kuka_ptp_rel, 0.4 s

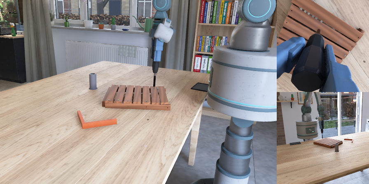R joints -12 27 133 3 19 -29, 416 84 210, 3 3 -100, -60 80 0, 29. Torso joints 285. Base. Camera 65 1122 405, 37 -87 -32, -92 -40 3

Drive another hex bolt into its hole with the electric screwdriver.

PTP_REL {A1 3.34, A2 5.61, A3 -13.26, A4 -0.68, A5 7.67, A6 -2.56}
GRIP(0.0)
